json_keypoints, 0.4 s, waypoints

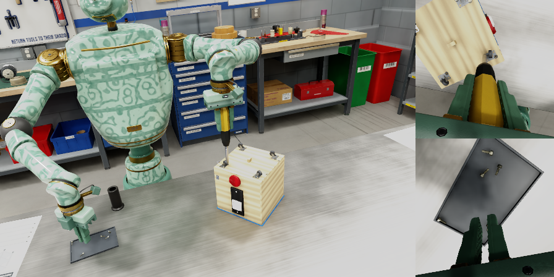R 529 -210 50, 0 0 -100, 59 81 0, 9. L 490 290 323, -1 0 -100, 0 -100 0, 28. Base. Camera 1318 51 730, -87 19 -46, 26 96 -9
{"right": {"points": [529.3, -209.2, 170.2, 520.5, -221.3, 50.3, 537.7, -197.8, 50.2]}, "left": {"points": [491.3, 290.6, 442.9, 490.0, 266.5, 322.9, 489.9, 314.2, 322.8]}, "base": [0.0, 0.0, 0.000]}

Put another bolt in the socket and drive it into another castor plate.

{"right": {"points": [529.7, -208.7, 170.0, 520.7, -221.0, 50.1, 538.2, -197.2, 50.0]}, "left": {"points": [491.0, 292.0, 437.0, 489.4, 281.5, 317.1, 489.3, 301.5, 317.0]}, "base": [0.0, -0.1, 0.000]}
